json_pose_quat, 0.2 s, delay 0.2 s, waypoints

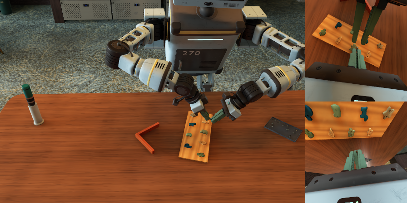R 482 -22 105, 0 55 -84, -100 0 0, 12. L 481 15 80, 0 -65 -76, -100 0 0, 2. Base. Camera 1353 -278 893, -78 1 -63, 2 100 0
{"right": {"position": [0.482, -0.022, 0.105], "rotation": [0.201, -0.678, 0.678, 0.202], "gripper": 0.012}, "left": {"position": [0.481, 0.015, 0.080], "rotation": [0.247, 0.663, -0.662, 0.247], "gripper": 0.002}, "base": [0.000, 0.000, 0.000]}

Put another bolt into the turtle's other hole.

{"right": {"position": [0.482, -0.019, 0.097], "rotation": [0.195, -0.676, 0.682, 0.198]}, "left": {"position": [0.480, 0.015, 0.080], "gripper": 0.003}}
